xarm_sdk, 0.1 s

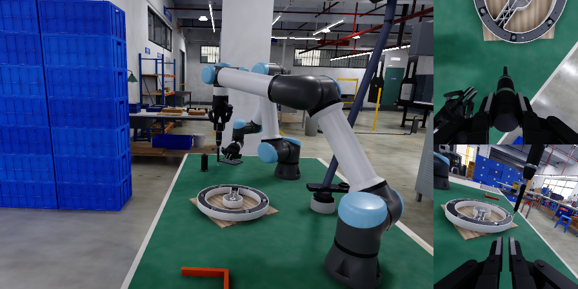R 409 -357 126, 24 97 -6, 93 -21 29, 8. L 466 -211 317, 1 0 -100, 86 51 1, 29. Camera 462 1150 542, 1 -97 -23, -100 -2 3
right.set_servo_cartesian([408.7, -356.6, 126.0, 102.0, -73.0, 154.7])
right.set_gripper_position(80)
left.set_servo_cartesian([465.9, -211.0, 316.9, 179.5, 0.4, 120.3])
left.set_gripper_position(291)

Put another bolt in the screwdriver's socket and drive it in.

right.set_servo_cartesian([403.0, -390.3, 119.1, 108.6, -61.2, 160.6])
right.set_gripper_position(90)
left.set_servo_cartesian([481.2, -161.9, 305.8, 179.3, 0.2, 120.4])
left.set_gripper_position(1)
